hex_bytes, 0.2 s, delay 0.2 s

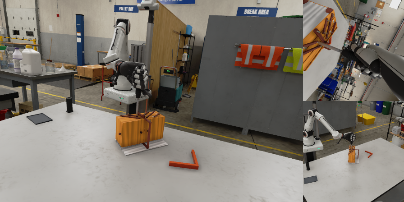R -41 194 778, 16 33 -93, 99 -2 16, 0, tips 92 136 113, 31 50 90, 8 51 79, -17 52 71, -42 62 70. Base. Camera 503, 3 30 95, 100 -10 0

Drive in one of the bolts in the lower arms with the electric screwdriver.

80480080B800800800FF1800800800800800800800800800800800800800800800800800800
